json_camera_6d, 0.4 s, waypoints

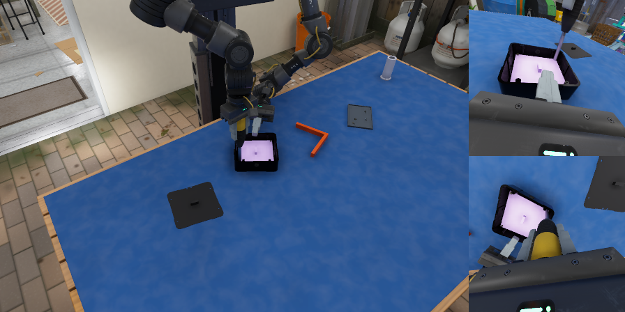R 17 -74 1094, 2 72 69, -77 46 -45, 36. L 76 -88 1254, -21 82 -54, -98 -14 16, 0. Base. Camera 873, -2 -72 -70
{"right": {"position": [0.017, -0.074, 1.094], "rotation": [0.641, 0.521, -0.563, -0.767, 0.458, -0.449], "gripper": 0.036}, "left": {"position": [0.076, -0.088, 1.254], "rotation": [-0.058, -0.559, -0.827, -0.976, -0.141, 0.164], "gripper": 0.000}, "base": [0.000, 0.000, 0.000]}

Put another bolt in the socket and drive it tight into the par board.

{"right": {"position": [0.017, -0.071, 1.095], "rotation": [0.639, 0.526, -0.562, -0.769, 0.457, -0.447], "gripper": 0.000}, "left": {"position": [0.077, -0.082, 1.260], "rotation": [-0.069, -0.540, -0.839, -0.976, -0.138, 0.169], "gripper": 0.000}, "base": [0.000, 0.000, -0.001]}
